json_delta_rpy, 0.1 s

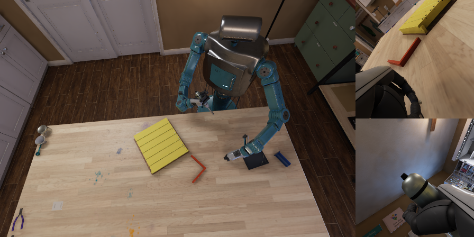R 389 39 313, -87 31 37, 46 76 45, 0, tips 35 64 103, 20 38 68, 5 37 67. L 568 360 15, 4 -2 -100, -85 52 -5, 0, tips 17 -41 106, 20 -53 107, 7 -45 63. Base. Camera 955 301 1157, -32 -32 -89, -62 78 -6

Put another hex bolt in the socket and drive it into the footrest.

{"left": {"position": {"x": 0.2, "y": 0.3, "z": -2.0}}}
